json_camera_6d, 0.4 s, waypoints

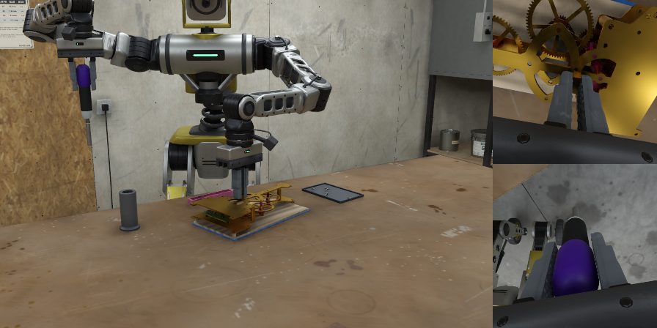R -420 -203 1322, 1 97 26, -97 7 -22, 34. L -15 70 1232, 0 97 25, -70 18 -69, 7. Base. Camera 450, -1 -97 -25
{"right": {"position": [-0.420, -0.203, 1.322], "rotation": [0.229, 0.247, -0.942, -0.973, 0.066, -0.219], "gripper": 0.034}, "left": {"position": [-0.015, 0.070, 1.232], "rotation": [0.717, 0.170, -0.676, -0.697, 0.181, -0.694], "gripper": 0.007}, "base": [0.000, 0.000, 0.000]}

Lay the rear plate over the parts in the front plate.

{"right": {"position": [-0.420, -0.204, 1.322], "rotation": [0.229, 0.247, -0.942, -0.973, 0.066, -0.219], "gripper": 0.000}, "left": {"position": [-0.015, 0.069, 1.231], "rotation": [0.717, 0.176, -0.674, -0.697, 0.202, -0.688], "gripper": 0.000}, "base": [0.000, 0.000, 0.000]}
